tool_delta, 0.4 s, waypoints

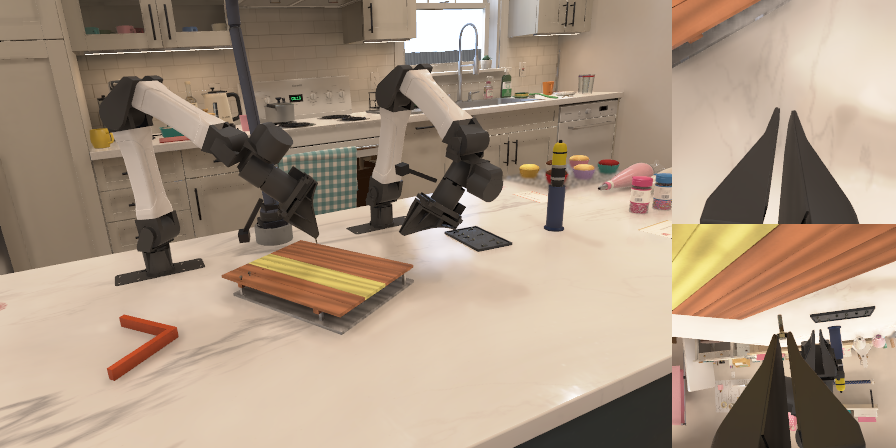R -69 310 925, 76 64 9, -18 8 98, 6. L 131 337 990, -55 83 -8, -16 -1 99, 8. Camera 412, -2 30 95, 100 7 0

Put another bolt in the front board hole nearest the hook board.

R571479437485512492498 L399501457506455481500
